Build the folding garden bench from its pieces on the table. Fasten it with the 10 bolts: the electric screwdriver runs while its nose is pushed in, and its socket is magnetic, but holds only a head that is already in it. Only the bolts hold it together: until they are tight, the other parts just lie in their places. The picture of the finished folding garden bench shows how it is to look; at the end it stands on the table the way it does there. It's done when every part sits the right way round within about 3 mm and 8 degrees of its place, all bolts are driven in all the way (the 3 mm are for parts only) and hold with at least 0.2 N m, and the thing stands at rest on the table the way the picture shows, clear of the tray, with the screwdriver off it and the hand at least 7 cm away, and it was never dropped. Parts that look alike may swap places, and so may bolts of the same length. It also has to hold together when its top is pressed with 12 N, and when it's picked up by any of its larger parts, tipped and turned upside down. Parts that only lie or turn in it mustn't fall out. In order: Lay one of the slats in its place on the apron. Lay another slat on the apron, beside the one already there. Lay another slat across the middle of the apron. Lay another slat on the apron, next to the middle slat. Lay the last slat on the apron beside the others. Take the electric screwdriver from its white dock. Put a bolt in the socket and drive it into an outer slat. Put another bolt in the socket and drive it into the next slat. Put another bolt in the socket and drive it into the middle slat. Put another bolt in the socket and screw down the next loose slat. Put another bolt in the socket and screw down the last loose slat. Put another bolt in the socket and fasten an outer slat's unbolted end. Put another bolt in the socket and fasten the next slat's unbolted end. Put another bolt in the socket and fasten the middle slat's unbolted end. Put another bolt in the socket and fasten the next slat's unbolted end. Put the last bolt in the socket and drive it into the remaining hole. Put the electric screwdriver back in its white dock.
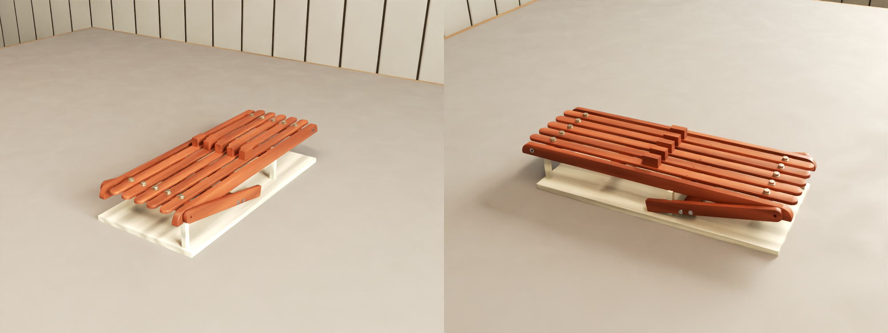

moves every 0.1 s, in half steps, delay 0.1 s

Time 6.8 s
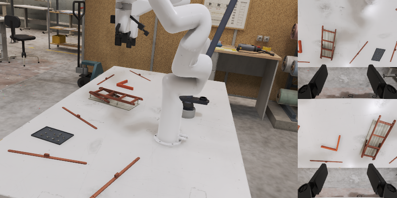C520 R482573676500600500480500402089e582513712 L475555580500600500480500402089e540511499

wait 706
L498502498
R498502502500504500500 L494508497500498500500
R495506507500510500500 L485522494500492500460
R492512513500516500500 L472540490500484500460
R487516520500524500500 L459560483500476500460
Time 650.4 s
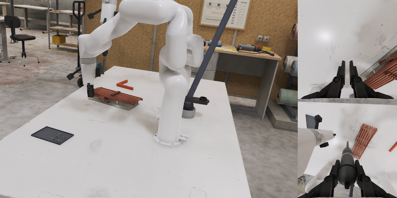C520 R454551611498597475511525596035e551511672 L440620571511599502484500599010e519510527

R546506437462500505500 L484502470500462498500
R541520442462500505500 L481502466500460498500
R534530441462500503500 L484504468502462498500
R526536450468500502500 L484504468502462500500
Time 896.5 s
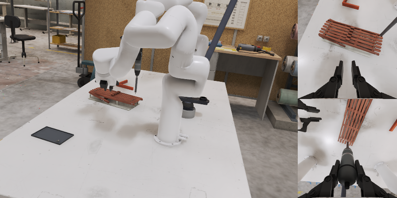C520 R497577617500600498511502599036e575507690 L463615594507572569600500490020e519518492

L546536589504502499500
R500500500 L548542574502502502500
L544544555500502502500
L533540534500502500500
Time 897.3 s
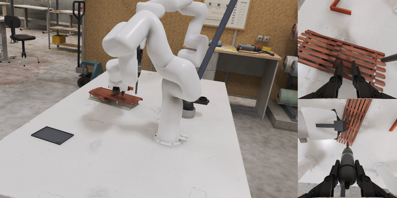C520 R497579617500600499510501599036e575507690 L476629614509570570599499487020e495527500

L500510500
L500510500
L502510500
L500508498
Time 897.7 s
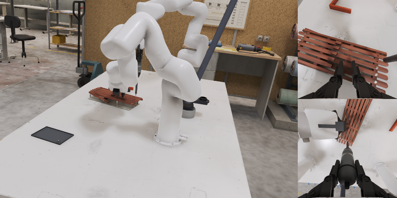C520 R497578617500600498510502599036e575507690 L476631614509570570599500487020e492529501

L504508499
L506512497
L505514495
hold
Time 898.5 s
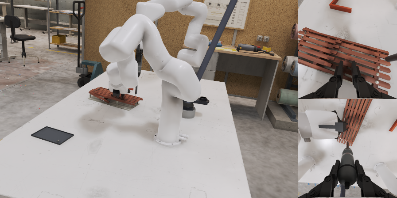C520 R497578617500600498510502599036e575507690 L476632614508570571599501487020e491530500

hold
hold
hold
hold
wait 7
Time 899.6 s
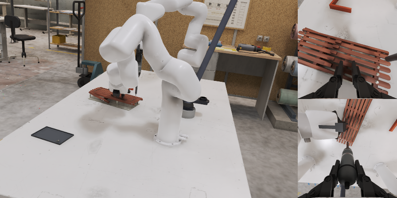C520 R497578617500600498510502599036e575507690 L476632614508570571599502487020e491530500

hold
hold
hold
hold
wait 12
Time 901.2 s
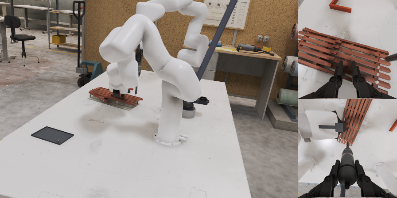C520 R497578617500600498510502599036e575507690 L476632614508570571599502487020e491530500

hold
hold
hold
hold
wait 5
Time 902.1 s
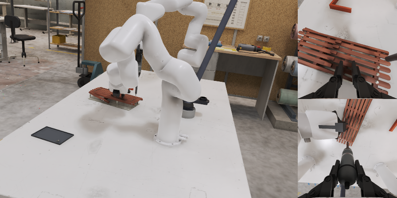C520 R497578617500600498510502599036e575507690 L476632614508570571599502487020e491530500

hold
hold
hold
hold
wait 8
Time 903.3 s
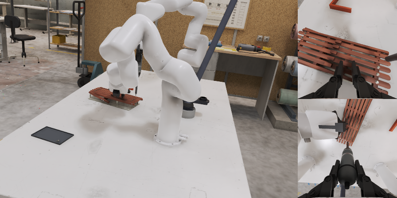C520 R497578617500600498510502599036e575507690 L476632614508570571599502487020e491530500

hold
hold
hold
hold
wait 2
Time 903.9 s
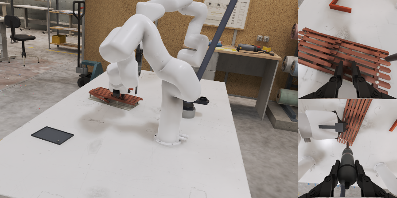C520 R497578617500600498510502599036e575507690 L476632614508570571599502487020e491530500

hold
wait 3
R500506502
R501516504
R501520504
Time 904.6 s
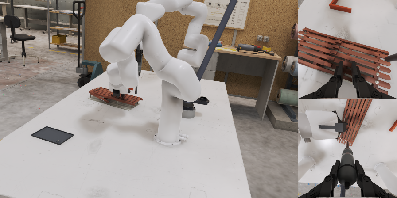C520 R497580617500600499510501599036e575507690 L476632614508570571599502487020e491530500

R498516500
R498510500
R500508500
R500504500
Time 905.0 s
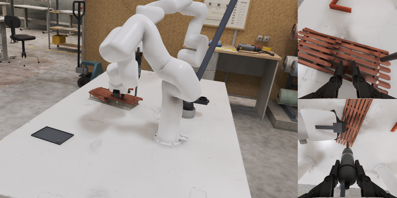C520 R497583617500600499510501599036e575507690 L476632614508570571599502487020e491530500

R500504500
R500504500
R500504500
hold
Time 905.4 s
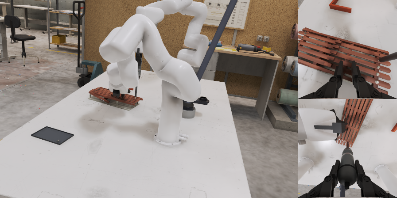C520 R497584617500600499510501599036e575507690 L476632614508570571599502487020e491530500

hold
R500496500
R500498500
hold
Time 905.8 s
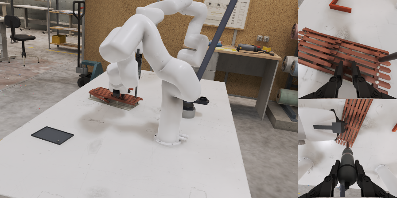C520 R497585617500600498510501599036e575507690 L476632614508570571599502487020e491530500

hold
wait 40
R500500500
R500502500
R500502500
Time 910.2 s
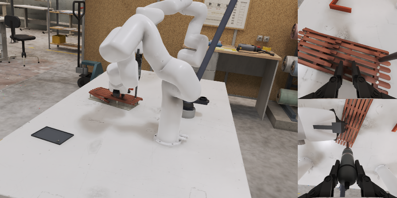C520 R497585617500600498510502599036e575507690 L476632614508570571599502487020e491530500

R500502500
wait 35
R500504500
R500506500
R500508500
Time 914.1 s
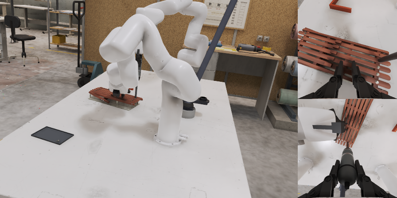C520 R497585617500600498510502599036e575507690 L476632614508570571599502487020e491530500

R500510500
R500512500
hold
hold
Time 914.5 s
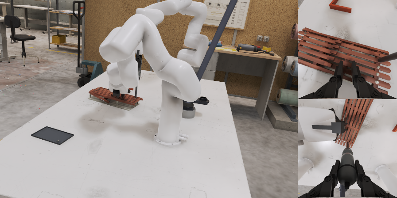C520 R497586617500600499510501599036e574507690 L476632614508570571599502487020e491530500

hold
R500510502
hold
hold
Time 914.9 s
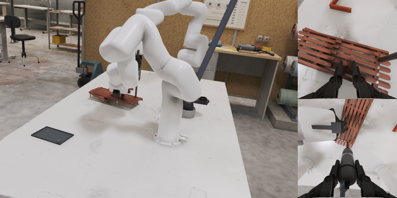C520 R497586617500600498510502599036e575507690 L476632614508570571599502487020e491530500

hold
R502510500
hold
hold
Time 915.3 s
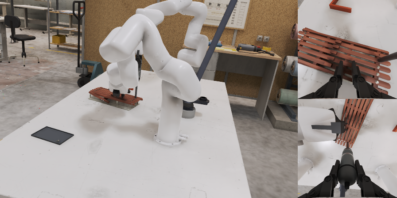C520 R497586617500600499510501599036e575507690 L476632614508570571599502487020e491530500

hold
hold
R500510502
hold
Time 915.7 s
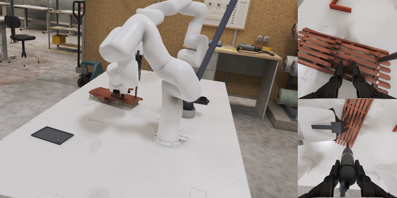C520 R497586617500600499510501599036e575507690 L476632614508570571599502487020e491530500

hold
hold
R500510500
hold
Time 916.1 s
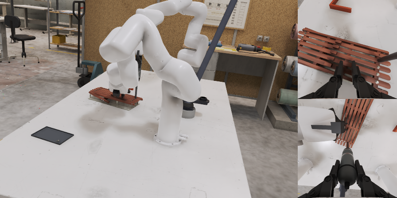C520 R497587617500600499510501599036e574507690 L476632614508570571599502487020e491530500

hold
hold
hold
hold
